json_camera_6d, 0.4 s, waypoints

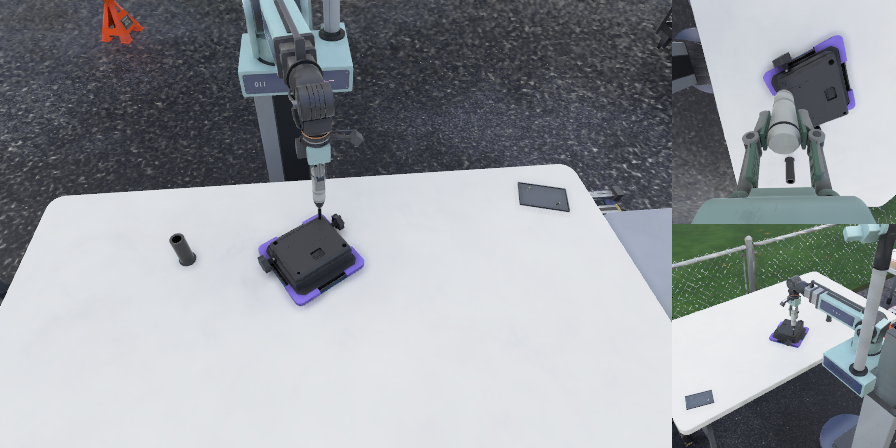R -45 -112 990, -1 61 80, 20 78 -59, 33. Base. Camera 949, 0 -61 -79
{"arm": {"position": [-0.045, -0.112, 0.990], "rotation": [0.979, -0.160, 0.128, 0.205, 0.780, -0.591], "gripper": 0.033}, "base": [0.000, 0.000, 0.000]}

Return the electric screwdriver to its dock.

{"arm": {"position": [-0.045, -0.138, 0.955], "rotation": [0.979, -0.160, 0.126, 0.204, 0.780, -0.591], "gripper": 0.000}, "base": [0.000, 0.000, 0.000]}
